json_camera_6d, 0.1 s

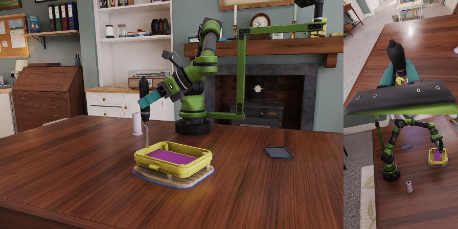R -82 -38 843, -83 48 28, 21 -20 96, 30. Camera 343, -2 -98 -20
{"arm": {"position": [-0.082, -0.038, 0.843], "rotation": [-0.514, -0.855, -0.064, 0.211, -0.199, 0.957], "gripper": 0.030}}

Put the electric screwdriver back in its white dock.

{"arm": {"position": [-0.088, -0.058, 0.865], "rotation": [-0.538, -0.843, -0.009, 0.279, -0.189, 0.942], "gripper": 0.000}}
